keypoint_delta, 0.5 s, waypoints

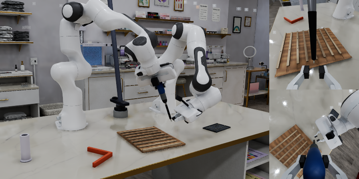R 134 227 1405, 40 82 42, 91 -29 -30, 35. L 225 410 1431, -86 47 -20, -23 0 97, 20. Camera 509, 0 17 98, 100 -1 0

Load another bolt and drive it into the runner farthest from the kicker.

R467500547531505455461532460 L556467538581589515557575524
